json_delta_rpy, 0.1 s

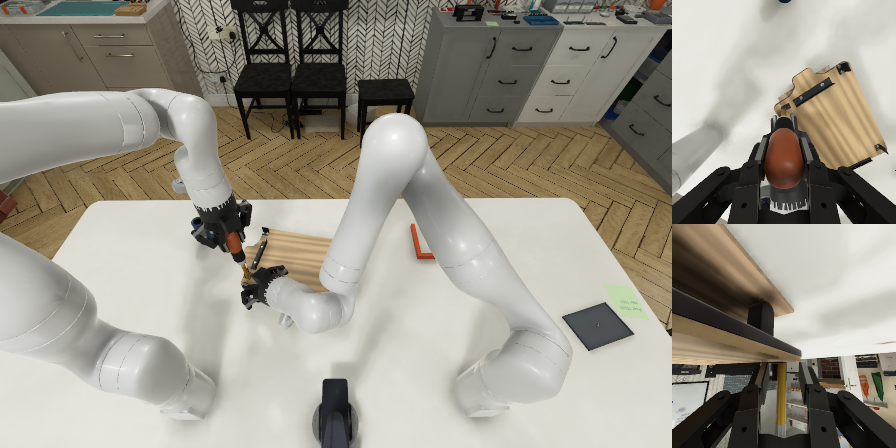R 307 210 867, 52 62 -59, -77 64 0, 34. L 331 234 1022, 0 1 -100, 70 -71 0, 34. Camera -84 -1 1581, 63 -1 -77, -1 -100 0

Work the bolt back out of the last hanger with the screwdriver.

{"right": {"position": {"x": -0.3, "y": -0.1, "z": -0.8}, "grip": 0.39}, "left": {"position": {"x": 0.5, "y": -0.6, "z": -0.3}, "grip": 0.00}}
